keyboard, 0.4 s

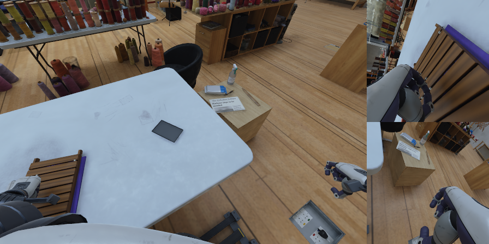R 516 555 192, 0 100 0, 21 0 98, 26, tips 16 18 107, 16 76 107, 6 44 75, -10 40 66, -21 39 59. L -563 624 169, -41 90 -11, 28 1 -96, 0, tips 18 -41 106, 19 -54 107, 7 -45 62, -10 -43 56, -22 -42 51. Base. Head 12 49. Camera 683, 0 76 65, 100 0 0

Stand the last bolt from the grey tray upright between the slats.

R> x1 L> a10 f3 s8 e1
